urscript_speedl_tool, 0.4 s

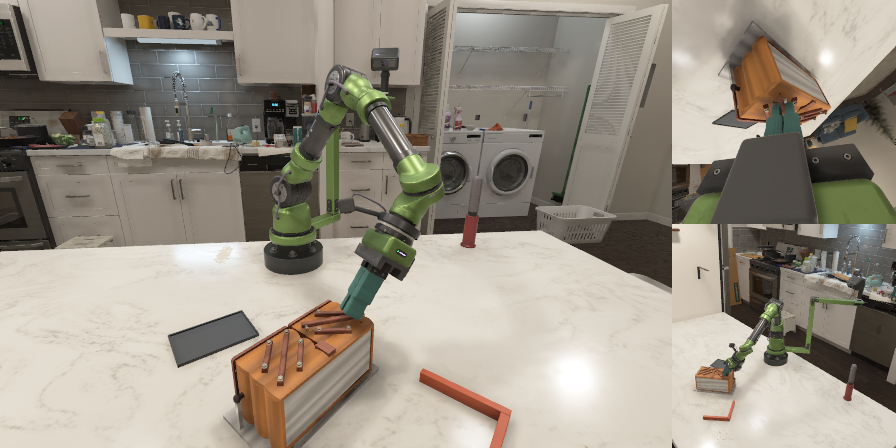R 27 286 430, -49 81 -31, 27 -20 -94, 6. Camera 417, 0 33 94, 100 0 0

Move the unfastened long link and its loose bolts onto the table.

speedl(in_tool([-0.016, -0.003, -0.025, -0.47, 0.01, 0.31]), a=5)
rq_move(240)
